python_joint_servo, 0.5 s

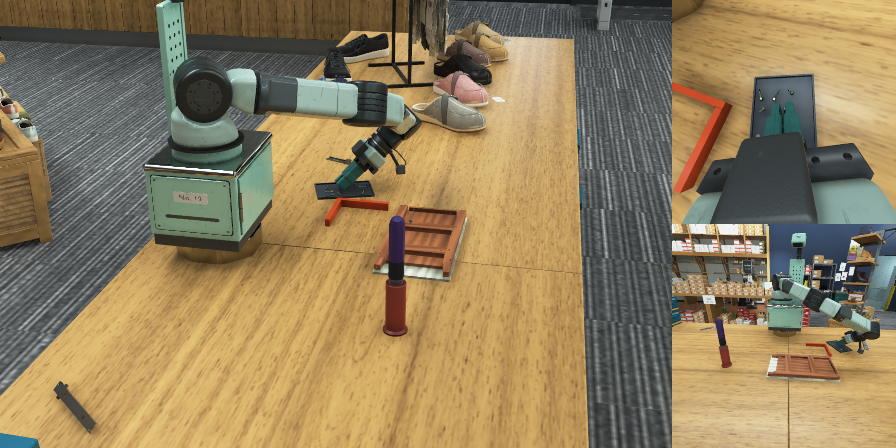R joints -25 99 66 62 -47 92 -128, 205 371 23, -65 -35 -67, -47 88 0, 7. Camera 688 -1697 901, -21 88 -43, 97 23 -1
arm.servo_j([-0.443, 1.728, 1.157, 1.090, -0.813, 1.612, -2.232])
arm.gripper.move(0.007)

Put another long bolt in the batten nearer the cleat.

arm.servo_j([-0.436, 1.715, 1.159, 1.108, -0.808, 1.609, -2.219])
arm.gripper.move(0.012)
